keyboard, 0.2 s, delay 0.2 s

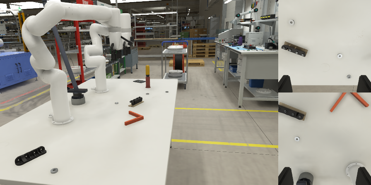R -143 153 1347, 0 100 0, -23 0 -97, 87. L -96 160 1666, 0 100 0, 19 0 98, 89. Camera 507, -1 27 96, 100 4 0

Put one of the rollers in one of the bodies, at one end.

R> a5 f32 w21 e7 x43
